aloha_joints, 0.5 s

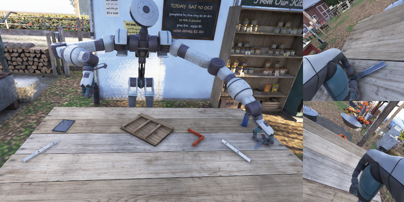R joints 82 76 -64 126 50 -73 63, 630 -363 255, 0 0 -100, 98 -18 0, 0, tips 24 50 133, 27 67 136, 9 55 88. L joints 87 57 -92 42 71 -33 44, 793 806 -1, 0 0 -100, -75 -66 0, 10, tips 24 -37 133, 26 -79 135, 9 -54 93. Torso joints 483. Base. Camera 1712 -74 750, -90 10 -43, 8 100 5
[1.526, 1.003, -1.601, 0.741, 1.235, -0.584, 0.766, 0.08, 0.024, -0.037, 0.133, 0.026, -0.079, 0.135, 0.009, -0.054, 0.093, 1.437, 1.331, -1.111, 2.204, 0.874, -1.274, 1.103, 0.00, 0.024, 0.050, 0.133, 0.027, 0.067, 0.136, 0.009, 0.055, 0.088, 0.483, 0.000, 0.000, 0.000]

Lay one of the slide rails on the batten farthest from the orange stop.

[1.526, 1.001, -1.600, 0.738, 1.237, -0.584, 0.762, 0.03, 0.024, -0.038, 0.133, 0.027, -0.072, 0.136, 0.009, -0.054, 0.093, 1.438, 1.330, -1.111, 2.203, 0.875, -1.276, 1.102, 0.00, 0.025, 0.051, 0.133, 0.027, 0.066, 0.135, 0.009, 0.055, 0.088, 0.483, 0.000, 0.000, 0.000]
